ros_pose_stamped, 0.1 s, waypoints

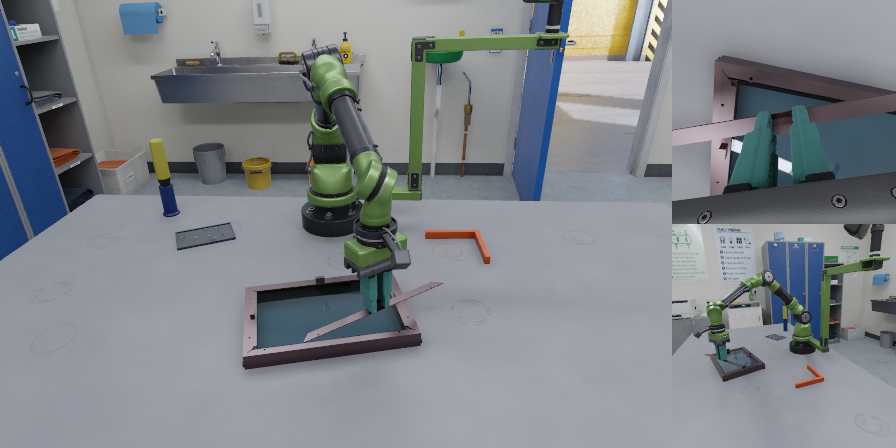R 472 146 91, -1 0 -100, 62 -78 -1, 17. Camera 1145 189 581, -88 -14 -45, -14 99 -4
pose: {position: {x: 0.4718, y: 0.1459, z: 0.0907}, orientation: {x: -0.944, y: -0.331, z: 0.002, w: 0.002}}
gripper: {position: 0.0166}

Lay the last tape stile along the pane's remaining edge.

pose: {position: {x: 0.4971, y: 0.0878, z: 0.1027}, orientation: {x: -0.983, y: -0.185, z: 0.001, w: 0.002}}
gripper: {position: 0.0000}
